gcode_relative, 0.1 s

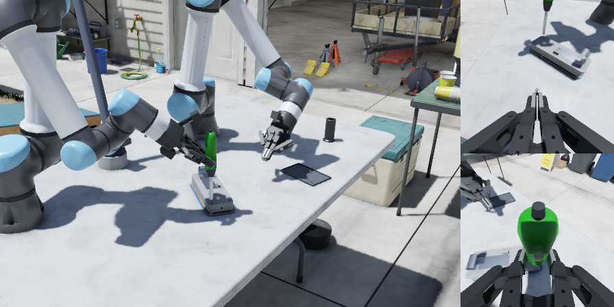R 462 -80 174, 57 55 -61, 70 -71 2, 31. L 487 218 94, 0 -80 -60, -100 -5 6, 2. Camera 1243 -1134 758, -51 76 -40, 83 56 2

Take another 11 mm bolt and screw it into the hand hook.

T1 G91 G1 X0.0 Y0.0 Z0.0 A0.0 B0.0 C0.0 S21.7
T2 G91 G1 X-2.4 Y-4.9 Z-2.4 A-3.1 B-0.8 C1.2 S0.0
